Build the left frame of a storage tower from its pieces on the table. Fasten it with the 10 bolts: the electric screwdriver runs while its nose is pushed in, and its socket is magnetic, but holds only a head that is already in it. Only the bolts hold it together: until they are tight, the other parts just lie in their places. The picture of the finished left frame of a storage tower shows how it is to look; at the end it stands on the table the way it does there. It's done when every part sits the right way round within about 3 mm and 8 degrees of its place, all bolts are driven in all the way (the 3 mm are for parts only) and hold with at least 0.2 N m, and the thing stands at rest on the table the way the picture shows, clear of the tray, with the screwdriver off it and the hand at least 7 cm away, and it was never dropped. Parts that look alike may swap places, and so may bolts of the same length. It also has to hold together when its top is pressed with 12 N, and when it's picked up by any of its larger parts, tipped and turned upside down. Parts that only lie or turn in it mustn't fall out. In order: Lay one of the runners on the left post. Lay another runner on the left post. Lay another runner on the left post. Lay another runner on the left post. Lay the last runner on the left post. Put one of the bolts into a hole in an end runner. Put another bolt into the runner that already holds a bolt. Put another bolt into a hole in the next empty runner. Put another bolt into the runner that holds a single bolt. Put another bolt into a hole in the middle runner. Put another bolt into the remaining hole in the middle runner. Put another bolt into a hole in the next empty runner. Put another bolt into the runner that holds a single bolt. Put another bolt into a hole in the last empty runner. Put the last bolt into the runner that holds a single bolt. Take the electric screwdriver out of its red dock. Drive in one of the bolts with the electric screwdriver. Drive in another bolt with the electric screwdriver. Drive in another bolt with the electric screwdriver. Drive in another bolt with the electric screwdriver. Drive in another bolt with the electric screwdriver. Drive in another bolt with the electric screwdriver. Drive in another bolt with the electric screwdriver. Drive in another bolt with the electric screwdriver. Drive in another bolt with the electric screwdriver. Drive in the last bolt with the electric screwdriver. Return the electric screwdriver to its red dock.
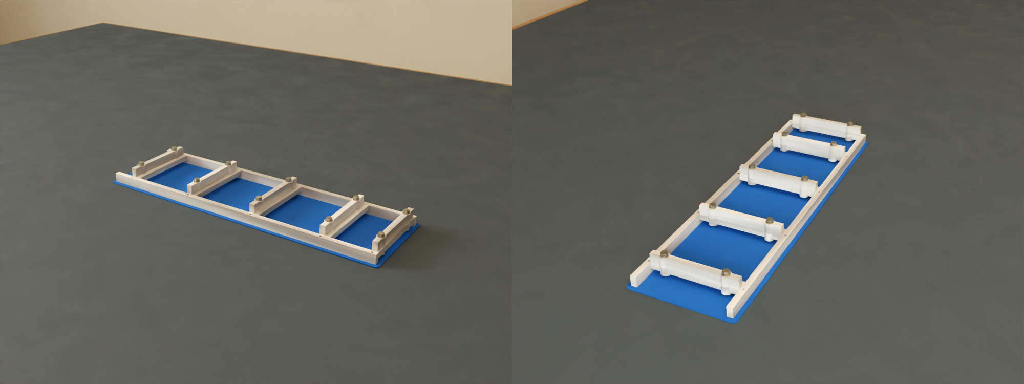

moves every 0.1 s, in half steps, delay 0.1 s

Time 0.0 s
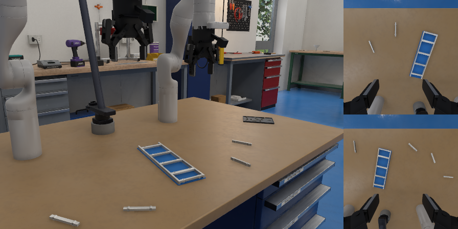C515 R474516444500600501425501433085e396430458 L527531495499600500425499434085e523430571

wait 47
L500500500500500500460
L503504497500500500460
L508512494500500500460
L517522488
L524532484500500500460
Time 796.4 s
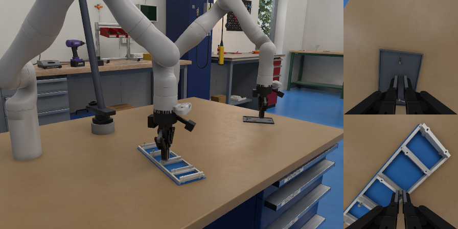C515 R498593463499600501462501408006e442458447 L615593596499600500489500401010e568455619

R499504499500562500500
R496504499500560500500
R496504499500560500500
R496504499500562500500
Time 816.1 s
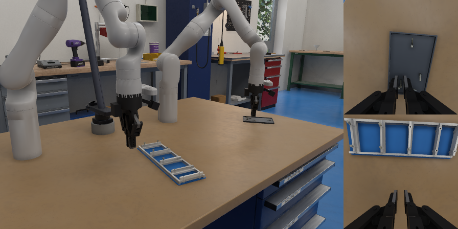C515 R470579457499600501556501417014e432442495 L607594603499600500485500401010e563454629

R444488483499444499500
R446488487500444500500
R449486487500444500500
R447486486499444501500
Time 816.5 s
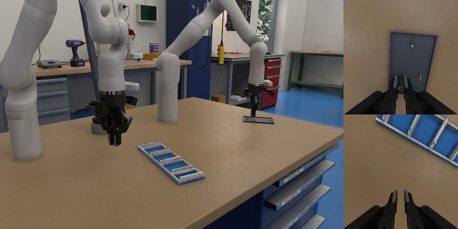C515 R458576454499600500585501447014e422436488 L607594604499600500485500401010e563454629

R447486486499446501500
R450488486500450500500
R456490486500458500500
R466490490500466500500
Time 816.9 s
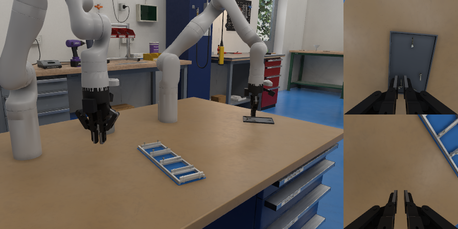C515 R447573451500600499599500483014e411431482 L607594604499600500485500401010e563454629

R471492492499472501500
R481494496500480500500
R487498499500488500500
hold
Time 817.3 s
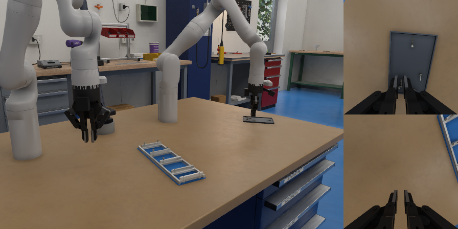C515 R441572450500600499600500502014e405429480 L607594604499600500485500401010e563454629

hold
hold
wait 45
L499500499
L496500499500502500500
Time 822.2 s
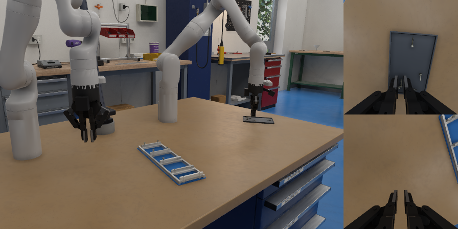C515 R441572450500600499600500503014e405429480 L607594604499600500486500401010e563454629

L494502500500504500500
L493506502
L493508502500502500500
L494508500
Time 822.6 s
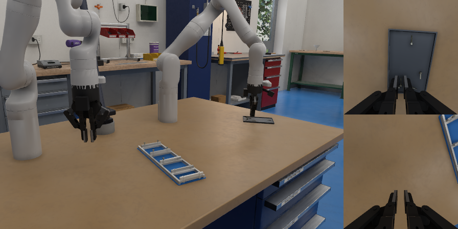C515 R441572450500600499600500503014e405429480 L605594604499600500484500401010e563454629

L497506500499502499500
L499508499
L499508499
L499508499
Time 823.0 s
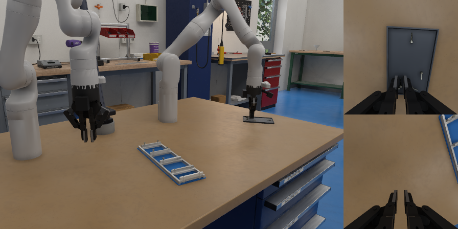C515 R441572450500600499600500503014e405429480 L605596604500600499483499402010e563455630

L500506500
L501506501
L501508499
L500500500
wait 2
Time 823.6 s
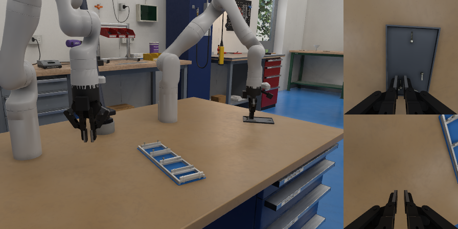C515 R441572450500600499600500503014e405429480 L605597604499600499483499402010e564455630

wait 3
L503500500500500500495
L503500500500500500495
L501500499500500500492
hold
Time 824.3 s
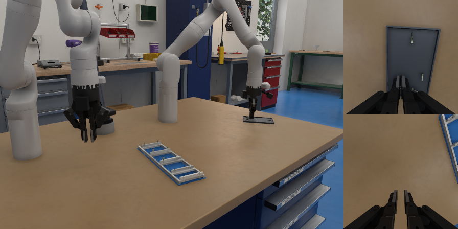C515 R441572450500600499600500503014e405429480 L605597604500600499483499402002e564455630

hold
hold
hold
hold
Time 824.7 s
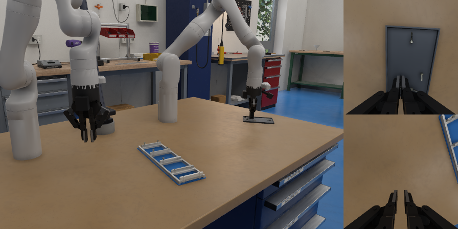C515 R441572450500600499600500503014e405429480 L605597603500600499483499402002e564455629

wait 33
R504500501500498500500 L499496501
R510498504501494499500 L499490501
R517498508503486497500 L497482497
R526498511505480494500 L494478492499498501500
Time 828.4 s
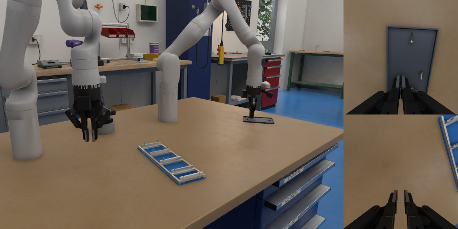C515 R443572451500600500600500506014e405429480 L605595604500600499483499402002e563455630

R536498517505474491500 L490474482499494504500
R546498521507468490500 L482472469497492506500
R556496525507462487500 L474470451495490506500
R563494526507456487500 L466472440492486509500
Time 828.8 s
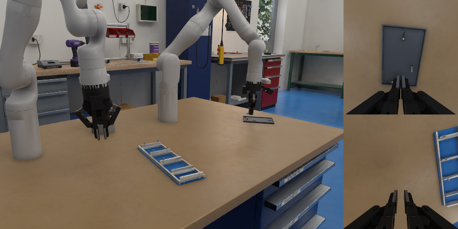C515 R451571454506600504596493527014e406429478 L602590598497600498487497401002e560452628

R565494528507454484500 L460476429492482512500
R565492528507454481500 L452480419490480513500
R565492528505456480500 L446484411492480514500
R566492526504456481500 L449484408492478514500
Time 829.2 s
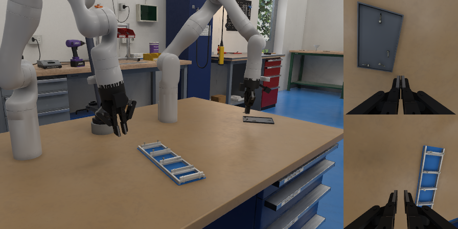C515 R464570460515598512580481557014e409430474 L592585583490599491501491400002e558448624

R566494526502456480500 L449486405491478516500
R566492526502456477500 L450488407491478516500
R563494526502456477500 L449488405491478516500
R564494525501456476500 L448486407492480517500
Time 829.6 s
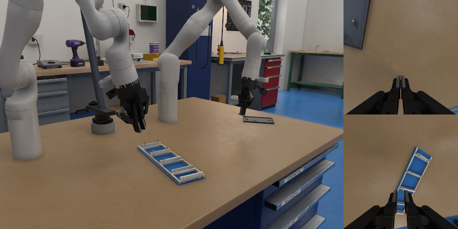C515 R478568466524595520554470579014e412432469 L582582563481597483519487403002e559447616

R564496525498456476500 L446486408492480517500
R564494525498458476500 L445486410493478519500
R564492525499460475500 L448486410493478519500
R566492526498460473500 L449486408493480519500
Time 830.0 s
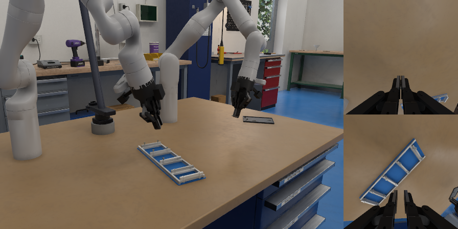C515 R492567471532591527520465592014e416435463 L570578543472593475536486408002e562447609

R565492528495460473500 L450484407493480519500
R563490529493460472500e520520467 L449484405496480519500
R563492526493460469500 L448484407496480519500
R562494528493462469500 L445486410495480520500
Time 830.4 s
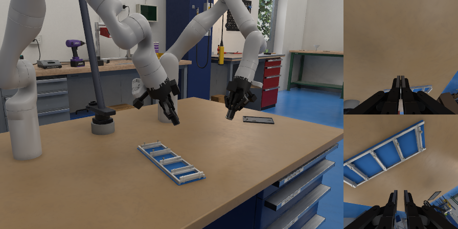C515 R506566476540585534485469594014e421439455 L559575523464588468551490414002e565449601

R565494528492464471500 L451486415495482520500e514512461
R566492529491464469500 L455486419496484519500
R562496528491466469500 L463488432498486514500
R560500526492468471500 L469492446498488511500
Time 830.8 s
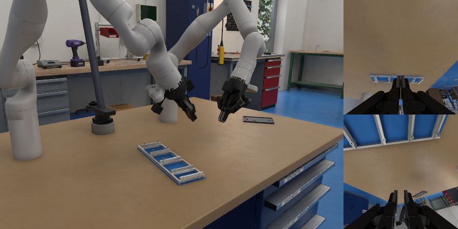C515 R520565482548578541454482587014e426446446 L549572505457582462562496422002e568451591

R556504525494474475500 L478494462497492509500
R549510524492480479500 L485494475499496507500
R540514524494484483500 L492496485
R535514524497488489500
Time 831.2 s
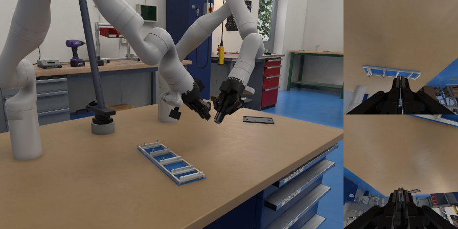C515 R531566487552572546437497577014e432454438 L544571498455579459567499425002e570453587

R525516518
R517514514500498497500
R509514508
R506510505 L500500500500498500500
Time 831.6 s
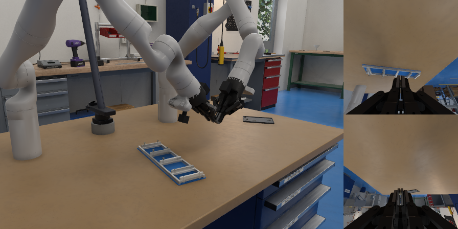C515 R536569491553570548433500575014e437460436 L544571497454579459566499425002e570454586

R503504506
hold
hold
hold
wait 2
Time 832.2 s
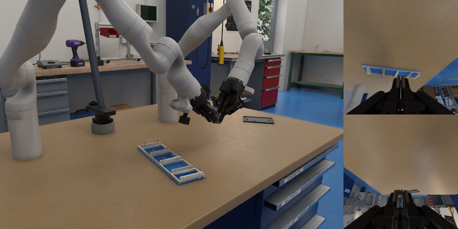C515 R537570492553570548433500575014e439461436 L544571497455579458567499426002e570453586

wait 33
R503502500
R504502501
R506504503
R503504503
R501504501
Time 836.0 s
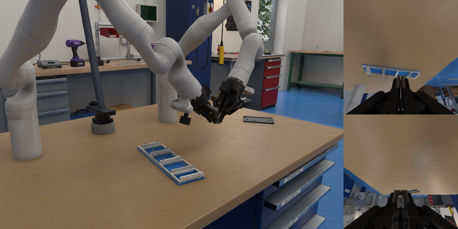C515 R538570492553570548434500575014e439461436 L544571497455579458567499426002e570453586

hold
R500500500500500500486
hold
R501500499
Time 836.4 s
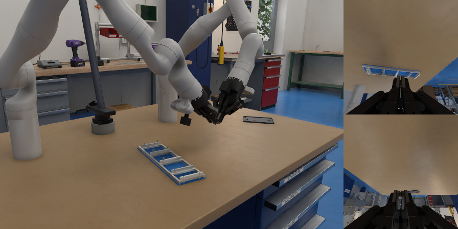C515 R538571492553570548434500575014e440462436 L544571497455579458567499426002e570453586

hold
hold
R500500500
L499500501
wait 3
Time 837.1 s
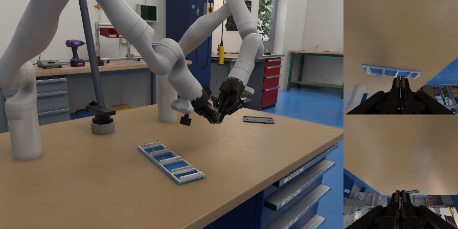C515 R538571492553570548433500575006e440462436 L544571497455579458567499426002e570453586

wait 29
L500500500500502500514
L500500500500502500504
hold
hold
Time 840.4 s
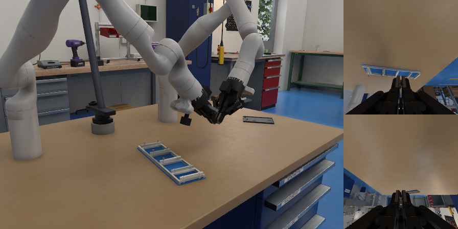C515 R538571492553570547434500575006e440462436 L544571497454579459567499425011e570454586

L503498500
R499500501 L506494503
R496496499 L509492508500498500500
R493490496499498499500 L513488515501496501500
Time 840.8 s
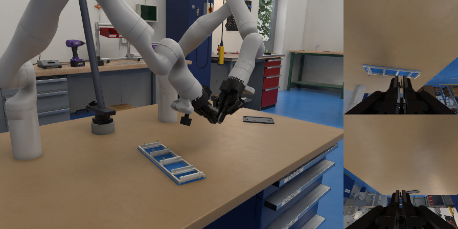C515 R538571492553570548434500575006e440462436 L545570498454579459567499425010e570453586

R490484493496496499500 L518488522506492503503
R487478490491492497500 L526488530511486505503
R485468486486486495500e480464530 L530492542517480508503
R483458484480480495500 L536496553522474509495
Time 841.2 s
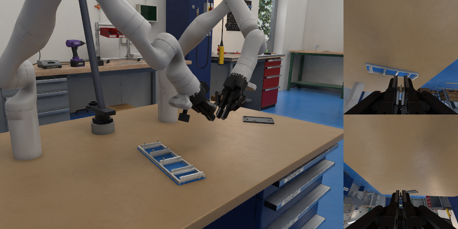C515 R535567490553571547430505572006e437459437 L549568503455580460572506431013e567451590

R481450488476474494500 L539500561524468512500
R480446489470468491500 L540508568529462513500
R480442486467462491500 L540514571532460513505
R481444488466458493500 L542518572534458513500
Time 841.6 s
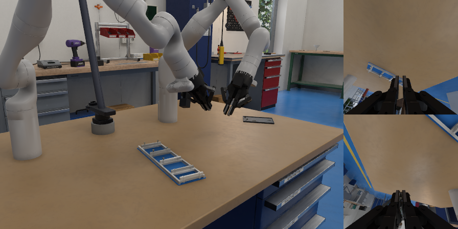C515 R531556487548577543418522553006e431449445 L557568517458583464586524454007e563447592

R483448486464456494500 L545518572534456513500
R481458488466456493500 L543518574534456510500
R481466488467454494500 L543518574533454509500
R481476488469454495500 L543518571533454509500
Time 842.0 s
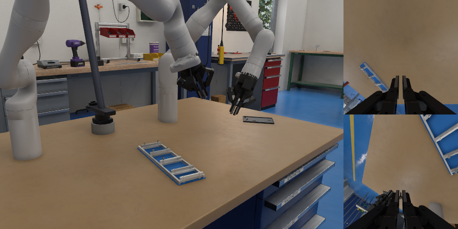C515 R528546484540584536408536518006e425443452 L567572533461588472592539492007e560445592

R481484488469452495500 L543518571531454508500
R480492486470452497500 L540518571531454508500
R481502485472452498500 L540518574531454505500
R483506486473450499500 L542518572531454505500
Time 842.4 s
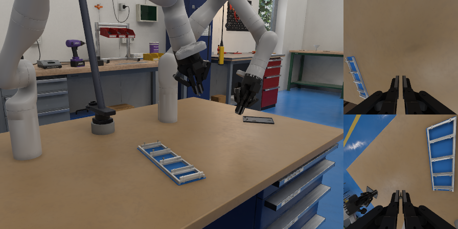C515 R524542481531590529411539477006e424442454 L576576548464591479585541533007e560445590

R481508488475450501500 L545516572531452505500
R483508486476450499500 L545516572530452503500
R483514486477450501500 L542516572528452502500
R483524486477450504500 L545516572530452501500
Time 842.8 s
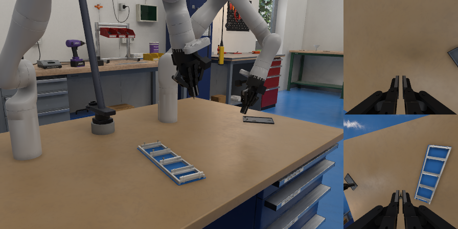C515 R520544478523595522427532439006e426443454 L586580564467594487565532569007e561446588

R481536488477448504500 L545516572530452501500
R480548489480448503500 L545518572528452499500
R478560491482448505500 L540520571527454498500
R480570489482448508500 L536522564523458496500
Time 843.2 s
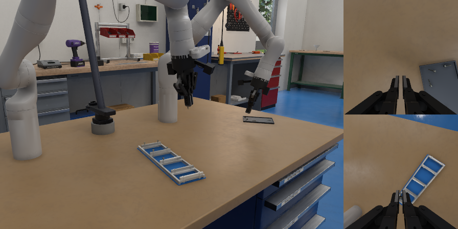C515 R516552475513598514456519412006e431446452 L595583580470595495535516592007e565449586

R481578491483448506500e538528500 L531526554520464497500
R480582489485450508500 L524528545516470498500
R484580488487456507500 L518526531513480498500
R487576488490462507500 L513524521508486497500
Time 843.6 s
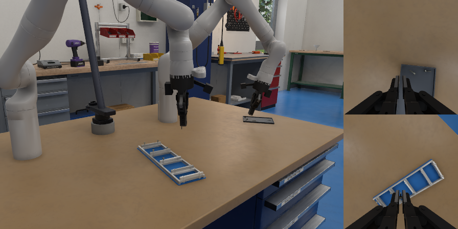C515 R512569473503600506491507401006e439452451 L601589591472596500510503599007e570454585

R488568492492468506500e533540482 L506522511504492498500
R490558493493476504500 L503516506
R494544495496484502500 L501510501
R496532496499492501500
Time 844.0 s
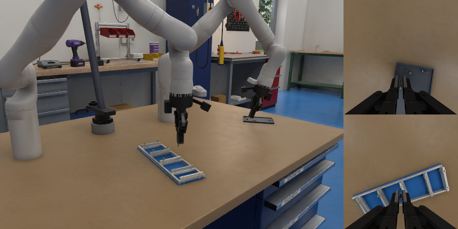C515 R510583472498600501513501401006e446461448 L603593593473596502505500600007e573457584

R499522499
R500514500
R500508500
hold
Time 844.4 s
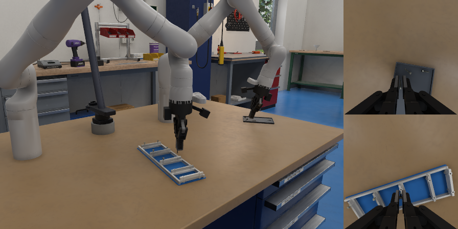C515 R510587472498600501515501401006e448463447 L603593593473596502505500600007e573457584

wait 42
R500502500
R501506501
R501510501
R500512500
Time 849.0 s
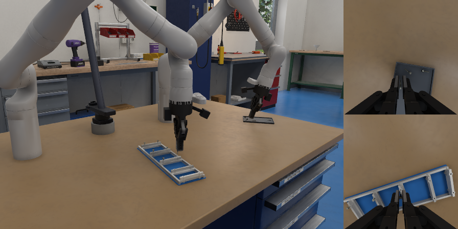C515 R510588472498600501515501401006e448464447 L603593593473596502505500600007e573457584

R500510500
R499508501
R500504500
R500504500
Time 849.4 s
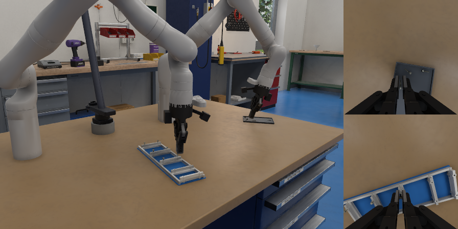C515 R510590472498600501515501401006e449465447 L603593593473596502505500600007e573457584

R500504500
hold
hold
hold
hold
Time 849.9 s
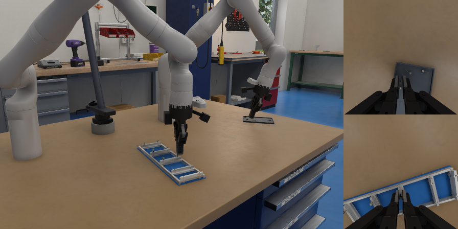C515 R510591472498600501515501401006e450465447 L603593593473596502505500600007e573457584

hold
hold
hold
hold
hold
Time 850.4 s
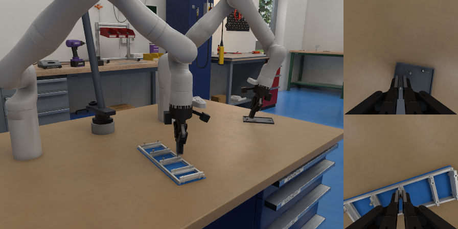C515 R510591472498600501515501401006e450465447 L603593593473596502505500600007e573457584

hold
hold
hold
hold
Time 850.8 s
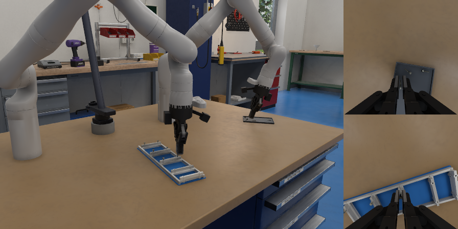C515 R510591472498600501515501401006e450465447 L603593593473596502505500600007e573457584

hold
hold
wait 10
R500502500
R501504499
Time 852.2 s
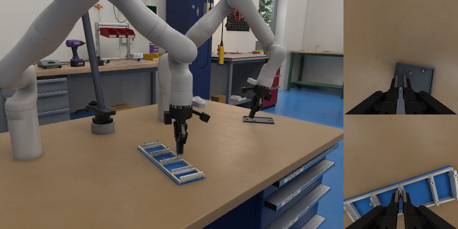C515 R510591472498600501515501401006e450465447 L603593593473596502505500600007e573457584

R501508499
R501508499
R500508500
R499506501
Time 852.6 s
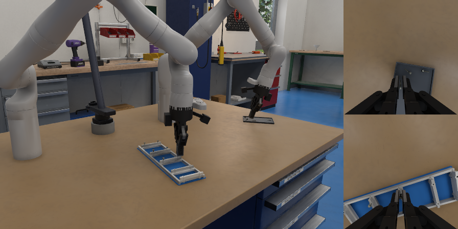C515 R510592471498600501515501401006e450466447 L603593593473596502505500600007e573457584

R499506501
hold
R499504501
hold
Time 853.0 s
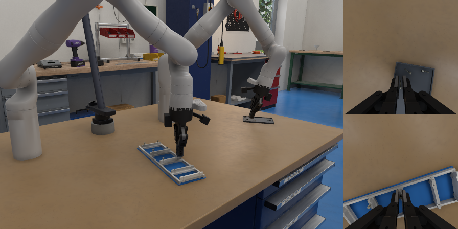C515 R510593471498600501515501401006e451466447 L603593593473596502505500600007e573457584

hold
hold
hold
hold
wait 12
